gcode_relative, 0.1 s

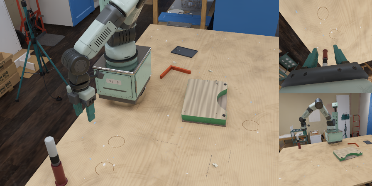R 33 -464 1011, 0 0 -100, 96 -28 0, 52. Camera 557 -1236 1749, -30 76 -58, 94 34 -5

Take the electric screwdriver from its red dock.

G91 G1 X-11.0 Y-20.9 Z4.5 A0.3 B0.1 C1.4 S52.3
